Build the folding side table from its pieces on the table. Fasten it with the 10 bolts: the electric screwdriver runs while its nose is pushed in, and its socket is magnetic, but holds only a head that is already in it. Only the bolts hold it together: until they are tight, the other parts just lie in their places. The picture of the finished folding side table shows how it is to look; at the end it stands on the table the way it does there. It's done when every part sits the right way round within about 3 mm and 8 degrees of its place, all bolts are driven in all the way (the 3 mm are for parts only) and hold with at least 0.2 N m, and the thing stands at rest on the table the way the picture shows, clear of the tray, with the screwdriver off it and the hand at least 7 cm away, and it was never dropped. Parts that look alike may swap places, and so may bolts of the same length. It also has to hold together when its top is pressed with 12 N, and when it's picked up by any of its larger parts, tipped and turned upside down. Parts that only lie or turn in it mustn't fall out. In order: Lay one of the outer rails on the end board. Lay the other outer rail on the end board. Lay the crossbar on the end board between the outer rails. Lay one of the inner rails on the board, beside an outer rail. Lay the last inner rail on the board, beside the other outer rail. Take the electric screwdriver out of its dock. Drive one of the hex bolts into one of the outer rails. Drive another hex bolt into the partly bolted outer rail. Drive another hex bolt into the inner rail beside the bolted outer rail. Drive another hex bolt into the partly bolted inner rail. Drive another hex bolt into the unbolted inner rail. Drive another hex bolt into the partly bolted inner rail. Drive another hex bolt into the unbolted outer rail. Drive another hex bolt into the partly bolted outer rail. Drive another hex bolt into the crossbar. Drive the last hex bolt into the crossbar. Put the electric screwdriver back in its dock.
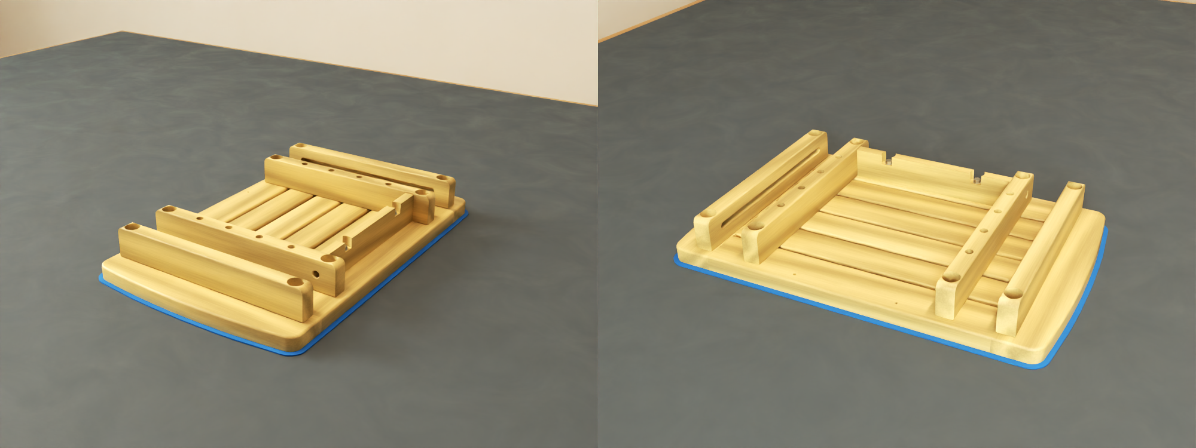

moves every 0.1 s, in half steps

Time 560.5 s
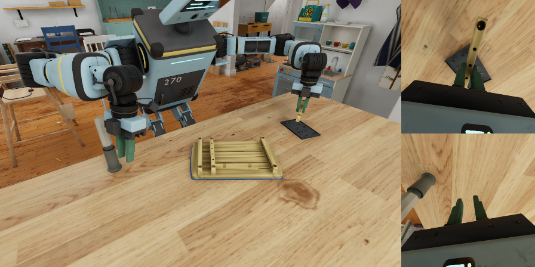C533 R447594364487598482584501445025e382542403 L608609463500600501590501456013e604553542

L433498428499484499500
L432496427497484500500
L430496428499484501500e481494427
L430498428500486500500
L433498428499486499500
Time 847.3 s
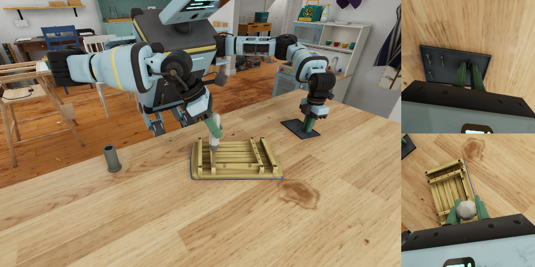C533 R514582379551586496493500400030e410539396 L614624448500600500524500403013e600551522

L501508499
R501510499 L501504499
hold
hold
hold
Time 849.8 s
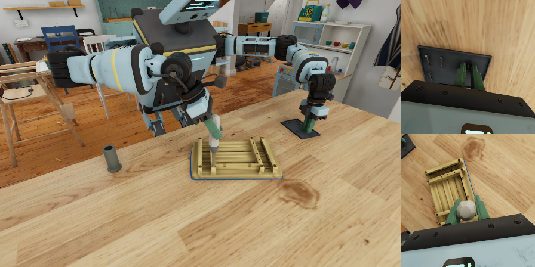C533 R513583379551586496493500400030e410540396 L614624448500600500524500403013e600552522

hold
hold
hold
R501512499
hold
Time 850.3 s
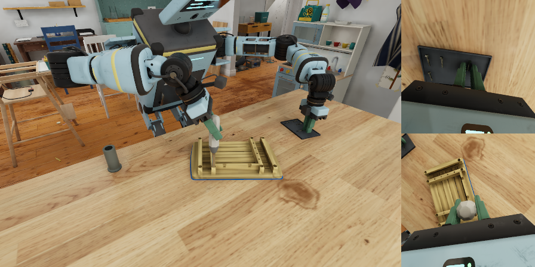C533 R513584379551586496493500400030e410540396 L614624448500600500524500403013e600552522

hold
hold
hold
hold
hold
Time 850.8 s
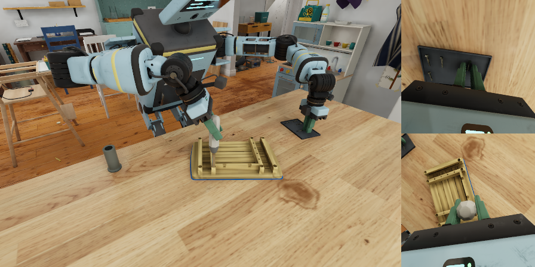C533 R513584379551586496493500400030e410540396 L614624448500600500524500403013e600552522

hold
R501512499
hold
hold
R500510500
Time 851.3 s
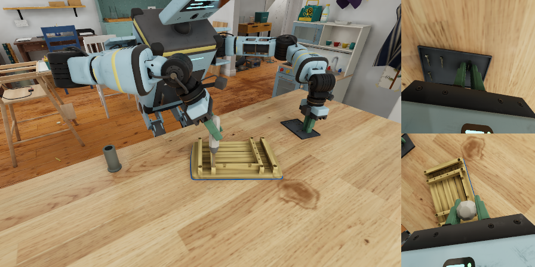C533 R514584379551586496493500400030e410540396 L614624448500600500524500403013e600552522

hold
hold
hold
hold
hold
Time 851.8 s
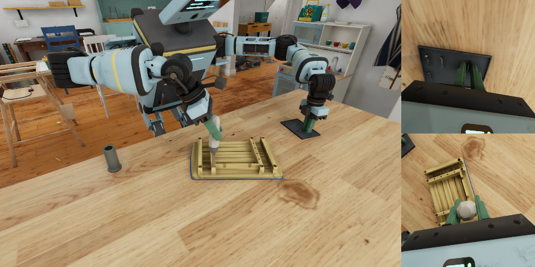C533 R514584379551586496493500400030e410540396 L614624448500600500524500403013e600552522

hold
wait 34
L501502499500500500487
R500504500
R500500500
R500490500e503488503
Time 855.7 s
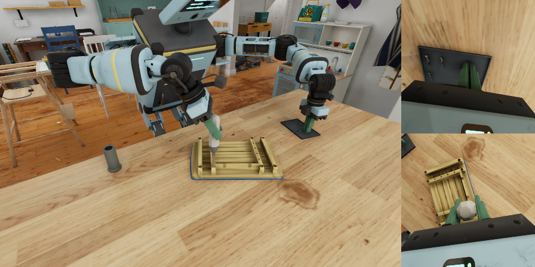C533 R513584379551586496493500400030e410540396 L614624448500600500525500403002e600552522

R504478501
R523462514 L500492500e499490501
R545450529 L499478501
R562456539 L493462499498502493500
R570464542 L487456496498504487500
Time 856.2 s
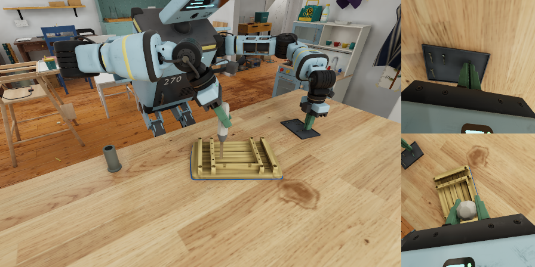C533 R522575385550586497493500400030e418533397 L614620448502600500524499403002e600549523

R576458545 L477460489497510477500
R579458547 L467476485496514469500
R579456547 L463484484495514468500
R578456546e577470529 L463484484495514468500
R576456548 L464484483495514468500
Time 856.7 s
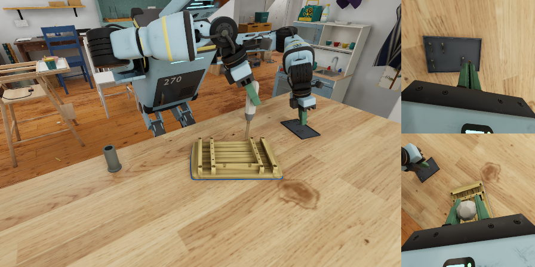C533 R544564397550586497493501400030e440527402 L605612444529596494511490401002e599542522

R578458549 L464484483496514466500
R579456547499500499500 L463484484496514466500
R578456546e583478554 L463484484495514468500
R576456548 L461484483495514468500e479478464
R573462548 L459486483495514468500
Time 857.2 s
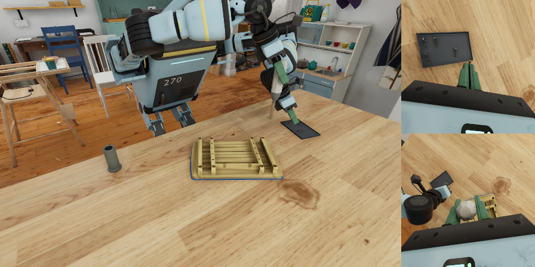C533 R565552411550586497493500400030e462521416 L595608439556581484493485401002e595537514

R569474543 L460484481493514466500
R559494537 L461488483496514466500
R534508519 L463480481496514466500
R509522505 L460480481495514468500
R497520500 L458480480493514466500
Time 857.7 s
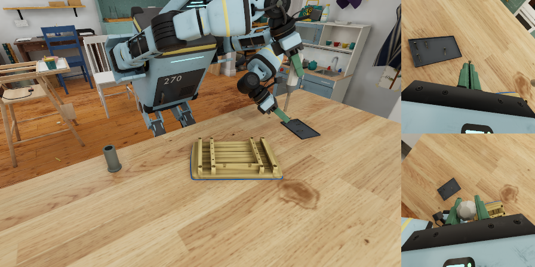C533 R578552419551586496493500400030e475522426 L584603434575559471475485404002e586534502

R496514499 L459482483495514465500
L459480483496514466500
L457480484495514468500
L456480483493514466500
L458480480493512466500e444498455
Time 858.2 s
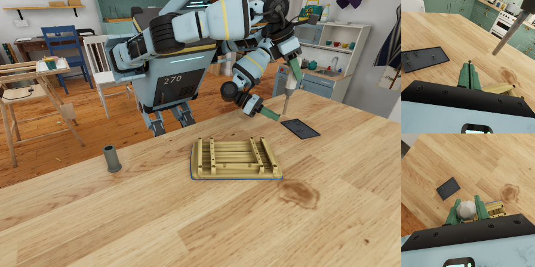C533 R577554418551586496493500400030e474523425 L572598429585530457458491410002e574534489

R500498500e503500506 L463480476495512468500
L471480472496514469500
L502484466497510477500
L530498465498506487500
L536500471500502494500
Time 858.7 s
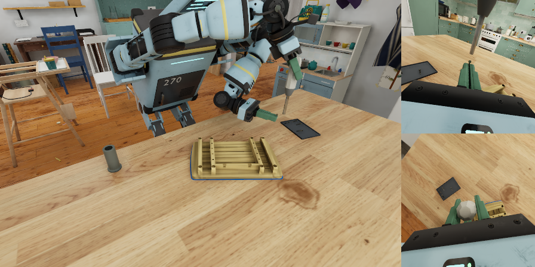C533 R577554418551586496493500400030e474523426 L570594421585508449448499414002e565533482

L528502482
L514502494
L504500498
hold
hold
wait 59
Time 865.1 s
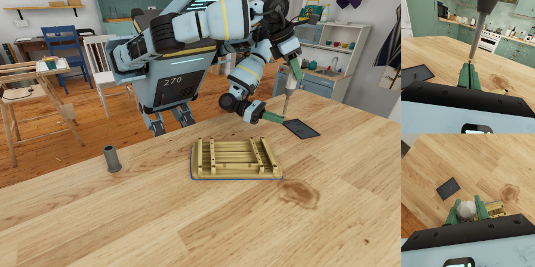C533 R577554418551586496493500400030e474523425 L574594418585508449448500414002e566534482

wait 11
R501498501
R503500500
R501504499
R500506500
R499506501
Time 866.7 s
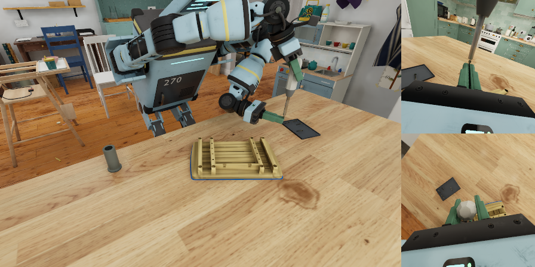C533 R578555418551586496493500400030e475524426 L574594418585508449448500414002e566534482

R499504501
R497504500
hold
hold
hold
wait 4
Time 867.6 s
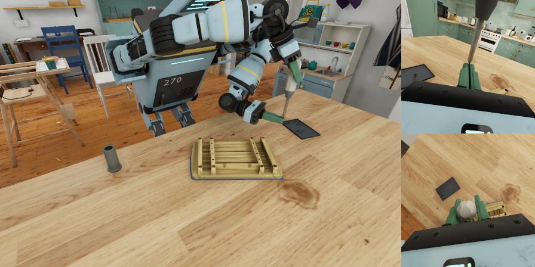C533 R578556418551586496493500400030e474524425 L574594418585508449448500414002e566534482

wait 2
R500504500
R500510500
R499516501
R500520500
R501518501
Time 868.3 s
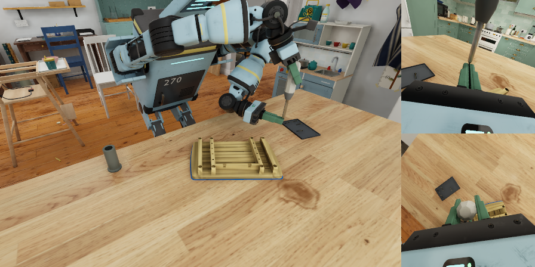C533 R577558418551586496493500400030e474525424 L574595418585509449448500414002e566534482

L500492500497500497500
R501502501
R499496501
R499492501 L500496500
hold
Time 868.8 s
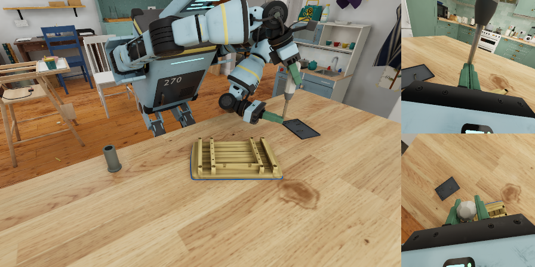C533 R577557418551586496493500400030e474525424 L574594418585507448448500414001e566534482

hold
hold
L500500500
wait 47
L500500500500500500514
L500500500500500500508
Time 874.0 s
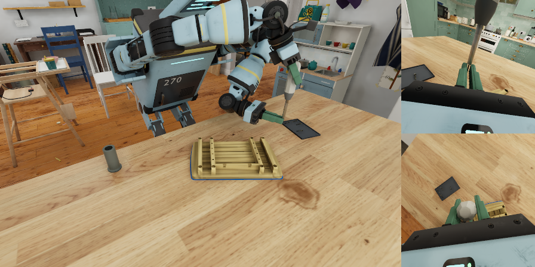C533 R577558418551586496493500400030e474525424 L574594418585507448448500414012e566534482

hold
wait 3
L499500501
L489500506
L479500513
R500496500 L471500525500498506500
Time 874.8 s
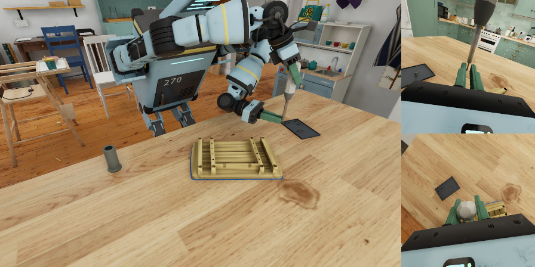C533 R578558418551586496493500400030e474525424 L572594420585507448448500414010e565534482

L474502533502496513500
R500496503 L499508533502490521500
L526514530504486528500
R500498500 L537516527505486532500
L539516526505486532500
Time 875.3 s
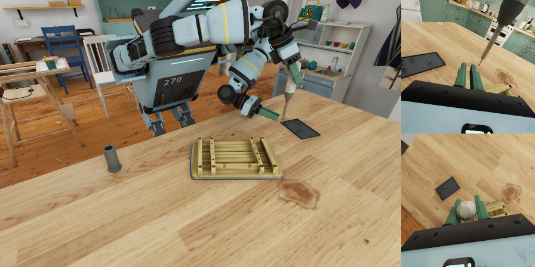C533 R578557419551586496493500400030e474525424 L573597428586527457457492410010e573532488

L537516524505484532500
L536514523504484534504
L536514523502486532500
R497498500 L537514522504486531497
R489500500 L536516523504486531500
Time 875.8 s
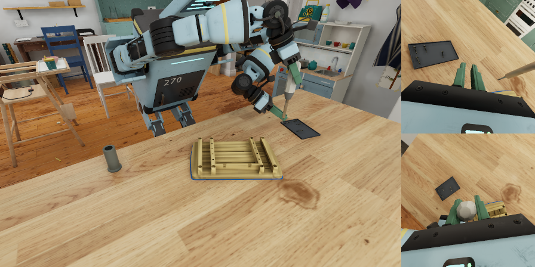C533 R577557419551586496493500400030e474525424 L583601435578554470475485405013e585532501

R476502502 L536516523502486532500
R459504505 L535516522504486534500
R442508506e442482459 L533514523505486532500
R425512503 L533514523505486532500
R415512502 L533514523505484532500
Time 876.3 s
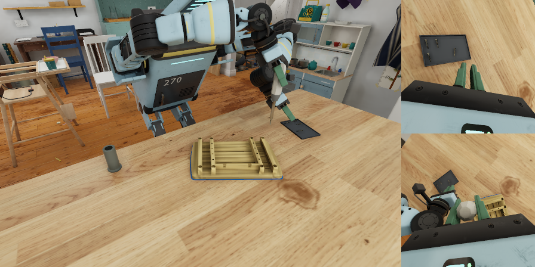C533 R565560420551586496493500400030e460522414 L593605441561578483493483402011e594535514

R411512501 L533512523504486531504
R409514500e418490464 L532512525504486531500
R409512500 L530512523502484532500
R409510500 L532512522502484532500
R411514501 L532514522505486532500
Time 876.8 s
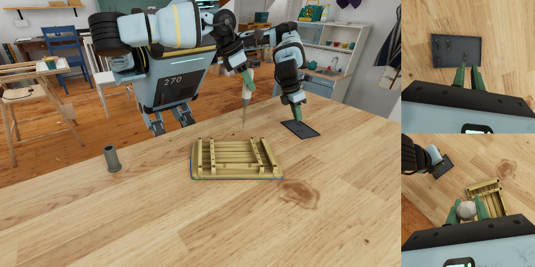C533 R540563419551586496493500400030e437520404 L602609447536593492513487402015e599539525

R412514502e419502484 L532512522505486532500
R412514502 L532512522504486531500
R415514502 L532512522504486531503
R428520500 L527520521504486531500
R446526499e449512496 L523530516503490525496
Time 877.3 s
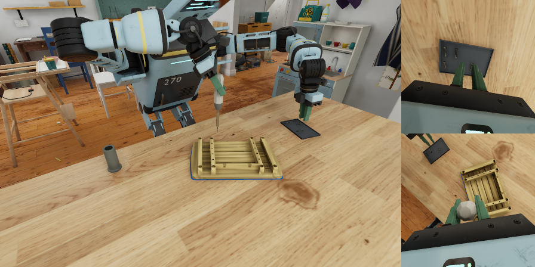C533 R517568420551586496493500400030e415523400 L610613453507600499528497404018e601544529

R470528499 L513534510502494513500
R492524500 L504534504
R499520499 L501526501500500500500
R500512500 L501516501
L500506500
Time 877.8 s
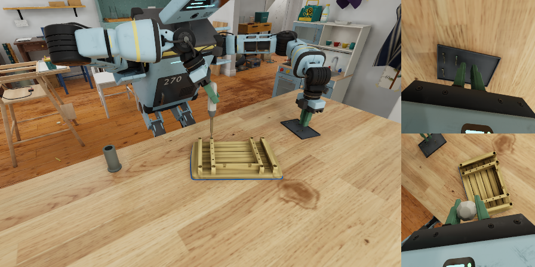C533 R513575420551586496493500400030e411526399 L612620454500600500531500405013e602548529

hold
hold
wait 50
R499500501
R499504501
R500506500
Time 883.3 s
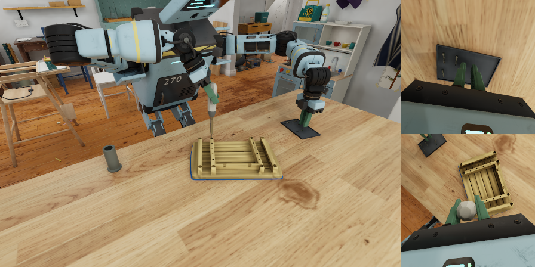C533 R513575420551586496493500400030e412526399 L612620454501600500531500405013e602548529

R500506500
R500504500
R500504500
R500504500
R499506501
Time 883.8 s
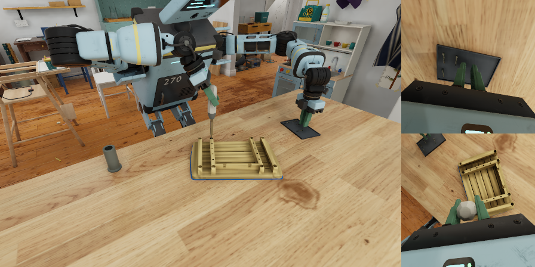C533 R513577420551586496493500400030e412527399 L612620454501600500531500405013e602548529

R499506501
R500504500
R500504500
R500504500
hold
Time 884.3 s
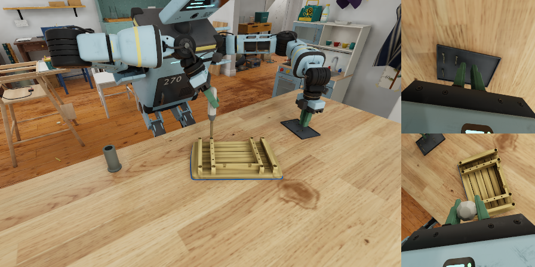C533 R513579420551586496493500400030e412528399 L612620454501600500531500405013e602548529

R499500501
R499500501
R500502500
R500502500
R500504500
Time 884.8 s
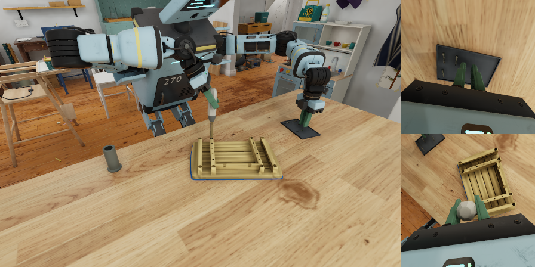C533 R513580420551586496493500400030e412528399 L612620454501600500531500405013e602548529

R500506500
R500506500
hold
hold
hold
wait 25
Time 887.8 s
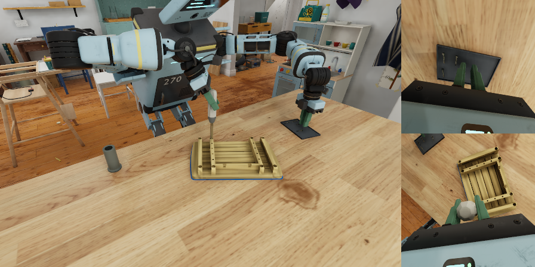C533 R513581420551586496493500400030e412529398 L612620454501600500531500405013e602548529

hold
hold
hold
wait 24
R499500501
hold
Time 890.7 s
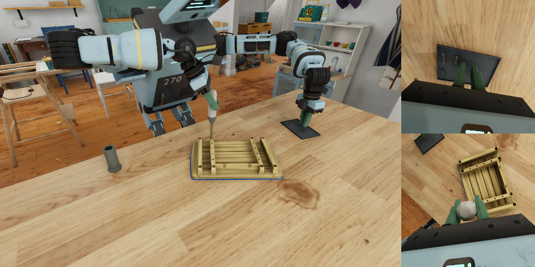C533 R513581420551586496493500400030e412529398 L612620454501600500531500405013e602548529

R499502501
R500504500
R500506500
R500506500e500496503
R499510501
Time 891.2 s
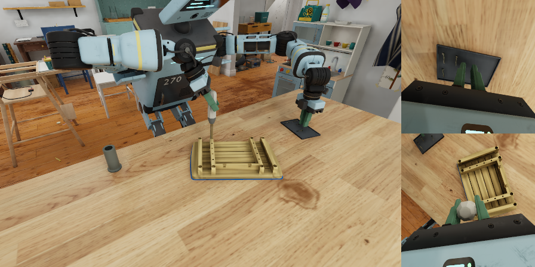C533 R513582420551586496493500400030e412529398 L612620454501600500531500405013e602549529

R500512500
R500510500
R500510500
R499510501
hold
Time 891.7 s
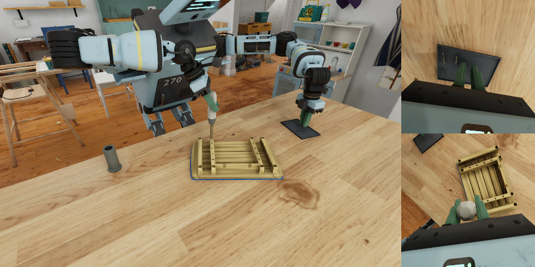C533 R513583420551586496493499400030e412529398 L612620455501600500531500405013e602549529

hold
R500510500
hold
hold
R500510500
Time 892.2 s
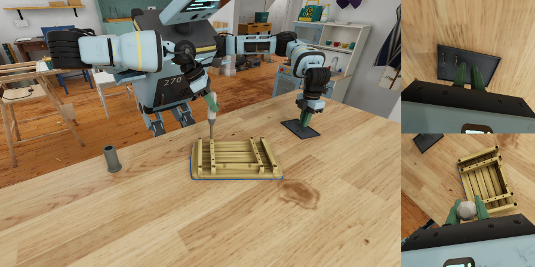C533 R513583420551586496493499400030e412529398 L612620455501600500531500405013e602549529

hold
R500510500
hold
R500510500
hold
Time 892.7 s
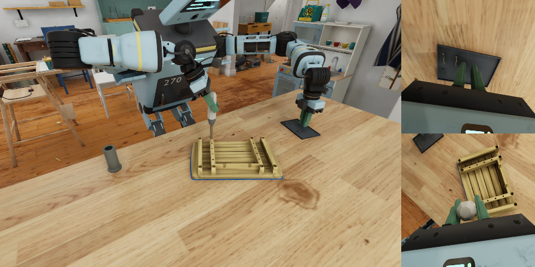C533 R513583420551586496493500400030e412529398 L612620455501600500531500405013e602549529

R500510500
hold
hold
R500510500
hold
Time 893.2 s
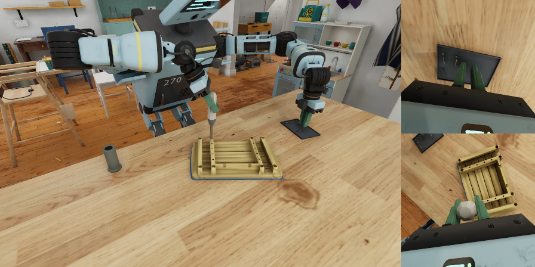C533 R513583420551586496493500400030e412529398 L612620455501600500531500405013e602549529

hold
R500510500
hold
R500512500
hold
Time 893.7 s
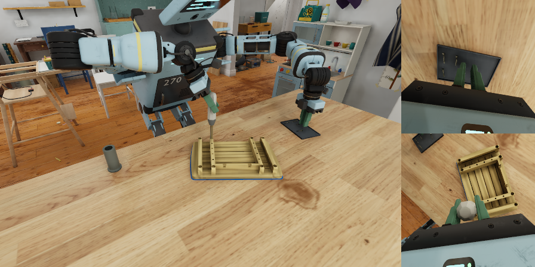C533 R513584420551586496493500400030e412529398 L612620455501600500531500405013e602549529

hold
hold
R500512500
hold
hold
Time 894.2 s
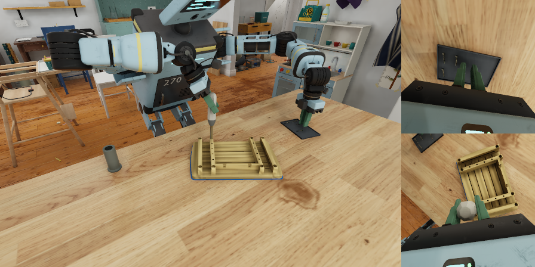C533 R513584420551586496493500400030e412529398 L612620455501600500531500405013e602549529

hold
hold
hold
R500512500
hold
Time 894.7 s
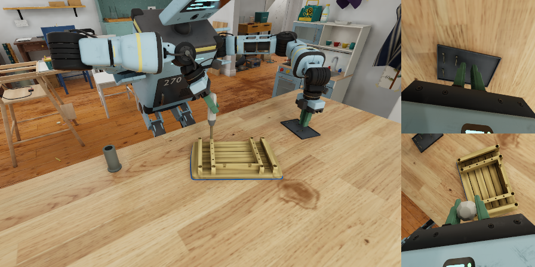C533 R513584420551586496493500400030e412530398 L612620455501600500531500405013e602549529

hold
hold
hold
R500512500
hold
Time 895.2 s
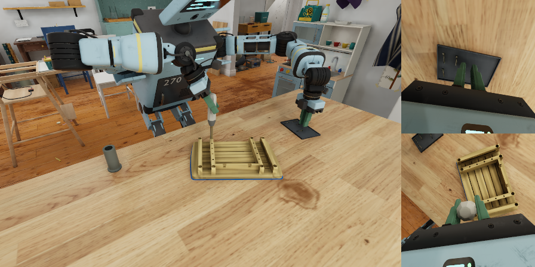C533 R513584420551586496493500400030e412530398 L612620455501600500531500405013e602549529

hold
hold
hold
R500510500
hold
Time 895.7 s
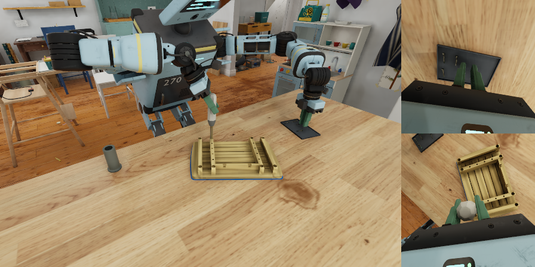C533 R513584420551586496493500400030e412530398 L612620455501600500531500405013e602549529

hold
hold
hold
hold
hold
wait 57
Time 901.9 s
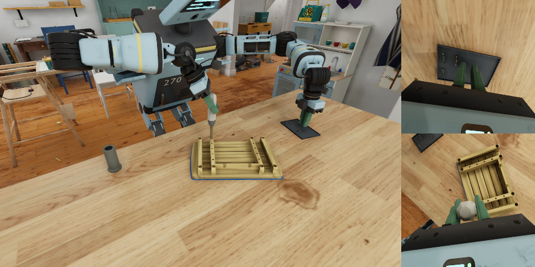C533 R513584420551586496493499400030e412530398 L612620455501600500531500405013e602549529

hold
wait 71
R500508500 L499498499
R500502500 L494490492500504500500
R501496501 L485482481500512500500
R501488501 L474472470500520500500e491482475
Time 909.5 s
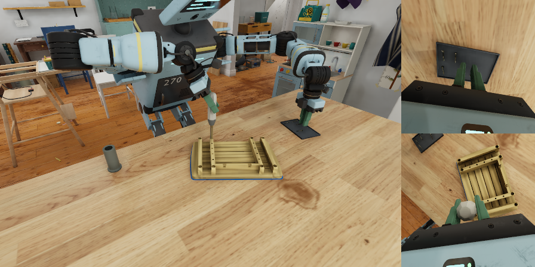C533 R513583420551586496493499400030e412529398 L611618453501600500527500404013e601548528

R500480500 L471476467500524500500
R499476501 L480502475500516500500
R499484501 L487530490501508501500
L496528496
L501518499
